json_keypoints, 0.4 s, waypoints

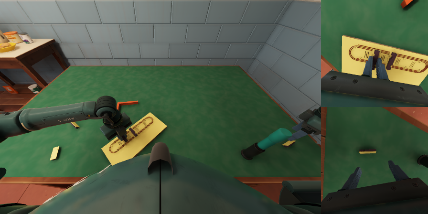R 345 -603 83, 1 5 -100, -57 82 3, 78. L 347 180 45, -1 0 -100, 72 -70 0, 12. Base. Head 0 48. Camera 108 0 520, 67 0 -74, 0 -100 0
{"right": {"points": [344.0, -608.7, 203.3, 373.1, -643.3, 81.7, 316.5, -562.8, 85.1]}, "left": {"points": [347.5, 179.8, 165.4, 358.3, 168.6, 45.3, 335.3, 190.9, 45.4]}, "base": [0.0, 0.0, 0.000], "head": [-0.001, 0.836]}

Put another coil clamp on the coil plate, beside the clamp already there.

{"right": {"points": [322.1, -635.8, 171.9, 341.8, -681.1, 52.0, 303.8, -590.3, 51.8]}, "left": {"points": [347.2, 179.8, 165.8, 353.9, 172.8, 45.7, 339.6, 186.8, 45.8]}, "base": [-0.5, 0.4, 0.000], "head": [-0.004, 0.835]}
